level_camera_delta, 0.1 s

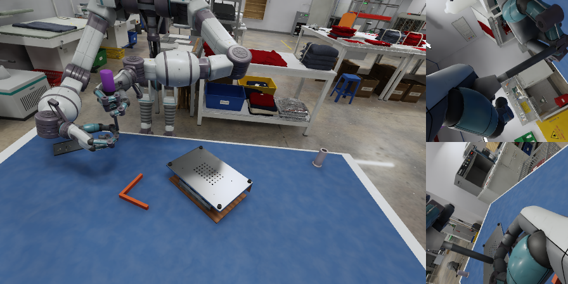R -309 472 640, 89 4 45, 43 21 -87, 0, tips 24 49 133, 28 64 135, 9 55 83. L -267 331 578, 52 9 -85, 85 -1 53, 0, tips 48 -73 130, 29 -47 86, 8 -46 85. Base. Camera 1461, 6 60 80, 100 -10 0

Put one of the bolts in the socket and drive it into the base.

R501500501t501503499i500498499m500500500 L500500501501500500500t498496498i501490484m500489487 B500500500
